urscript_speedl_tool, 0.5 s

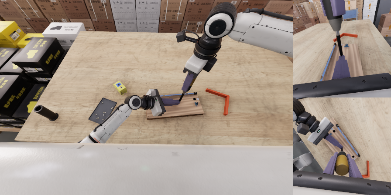R 178 402 306, 0 100 0, 64 0 77, 34. L 165 550 303, 87 43 24, 27 0 -96, 0. Base. Camera 597, 0 86 52, 100 0 0

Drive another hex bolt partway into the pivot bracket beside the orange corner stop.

speedl(in_tool([0.000, 0.001, -0.011, 0.00, 0.00, 0.00]), a=5) # right
rq_move(207) # right
speedl(in_tool([0.000, 0.000, 0.000, 0.00, 0.00, 0.00]), a=5) # left
rq_move(255) # left
set_base([0.000, 0.000, 0.000])
